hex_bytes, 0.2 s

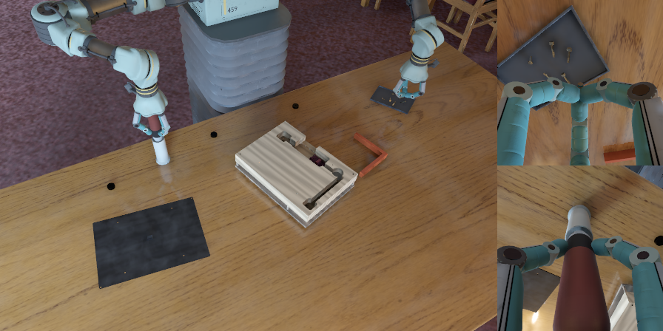R -271 859 849, 0 100 0, 93 0 36, 26, tips 0 -23 145, 19 11 146, -16 8 144. L 580 945 1115, 0 100 0, 81 0 -59, 0, tips 0 7 132, 7 -4 132, -6 -5 132. Base. Camera 1002, 1 77 64, 100 -1 0

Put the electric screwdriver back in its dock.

800800800800800800CF58007548368B488E85B76F859842800800800800800800FFF800800800800800800800800800800800800
